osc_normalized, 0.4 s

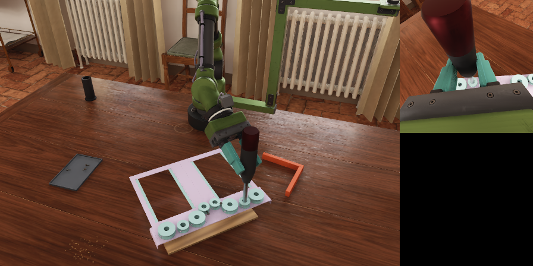R 435 243 960, 54 67 -51, 78 -62 0, 38. Camera 1028 359 1478, -76 -30 -58, -35 93 -1

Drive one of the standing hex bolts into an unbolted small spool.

[0.000, 0.000, -0.006, 0.000, 0.000, 0.000, 0.41]
